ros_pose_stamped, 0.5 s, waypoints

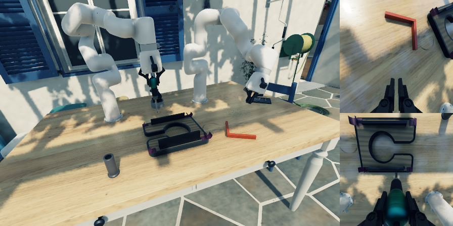R 300 -59 279, 0 0 -100, -2 -100 0, 36. L 412 471 115, 12 -47 -88, -50 -79 35, 7. Camera 1072 -184 487, -86 22 -46, 29 95 -8
right_pose: {position: {x: 0.3003, y: -0.0589, z: 0.2792}, orientation: {x: 1.000, y: -0.009, z: 0.000, w: 0.000}}
right_gripper: {position: 0.0363}
left_pose: {position: {x: 0.4124, y: 0.4714, z: 0.1153}, orientation: {x: 0.938, y: -0.241, z: 0.121, w: 0.217}}
left_gripper: {position: 0.0068}

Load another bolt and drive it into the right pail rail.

right_pose: {position: {x: 0.2933, y: -0.0819, z: 0.2272}, orientation: {x: 1.000, y: -0.009, z: 0.003, w: -0.001}}
right_gripper: {position: 0.0000}
left_pose: {position: {x: 0.3494, y: 0.5740, z: 0.1153}, orientation: {x: 0.981, y: -0.128, z: 0.031, w: 0.146}}
left_gripper: {position: 0.0084}
